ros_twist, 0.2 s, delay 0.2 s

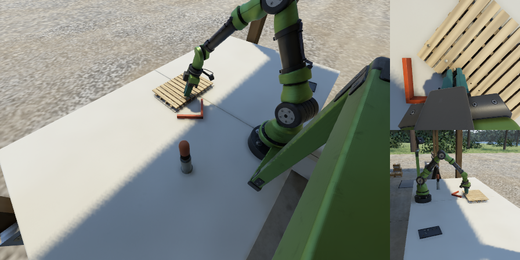R 472 21 806, 22 26 -94, 77 -64 1, 11. Camera 29 445 1297, 40 -44 -80, -74 -67 0

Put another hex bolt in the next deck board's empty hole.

twist: {linear: {x: -0.009, y: -0.032, z: 0.042}, angular: {x: -0.07, y: 0.05, z: 0.00}}
gripper: {position: 0.011}
